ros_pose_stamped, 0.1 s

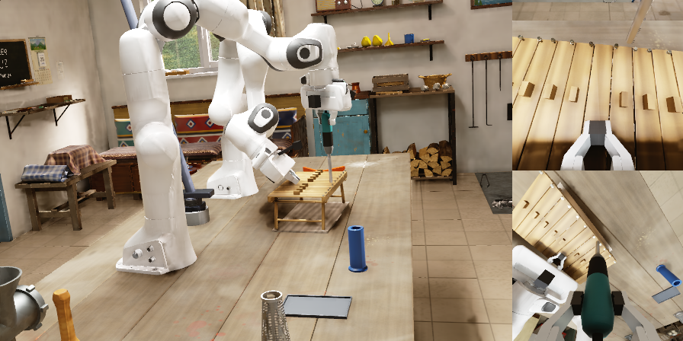R 474 -29 323, 0 0 -100, 71 -70 0, 31. L 354 18 131, 73 -1 -69, -1 -100 1, 0. Camera 720 -1784 579, -26 94 -22, 97 24 -9
right_pose: {position: {x: 0.4743, y: -0.0286, z: 0.3234}, orientation: {x: 0.923, y: 0.384, z: -0.001, w: 0.001}}
right_gripper: {position: 0.0311}
left_pose: {position: {x: 0.3535, y: 0.0181, z: 0.1306}, orientation: {x: 0.918, y: -0.003, z: 0.396, w: 0.005}}
left_gripper: {position: 0.0000}

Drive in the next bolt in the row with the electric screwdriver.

right_pose: {position: {x: 0.4757, y: -0.0147, z: 0.3252}, orientation: {x: 0.923, y: 0.385, z: -0.001, w: 0.001}}
right_gripper: {position: 0.0001}
left_pose: {position: {x: 0.3532, y: 0.0193, z: 0.1257}, orientation: {x: 0.920, y: -0.004, z: 0.393, w: 0.004}}
left_gripper: {position: 0.0005}
